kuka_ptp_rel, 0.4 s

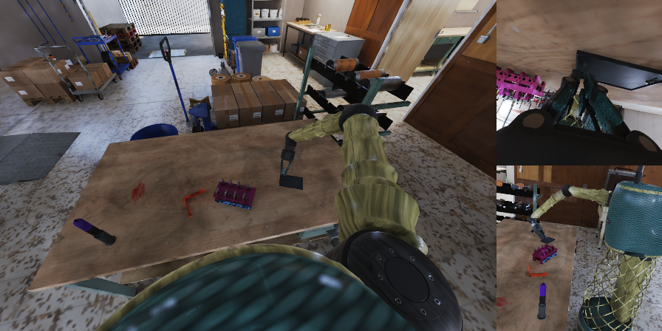R joints 91 52 34 63 -26 -86 -153, 630 -547 810, -53 55 -64, -72 -70 0, 10. Torso joints 765. Base. Head -27 47. Camera 122 -37 1614, 61 -31 -73, -45 -89 0

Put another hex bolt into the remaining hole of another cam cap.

PTP_REL {A1 -0.34, A2 -0.12, A3 0.12, A4 -0.41, A5 0.25, A6 -0.37, A7 -0.32}
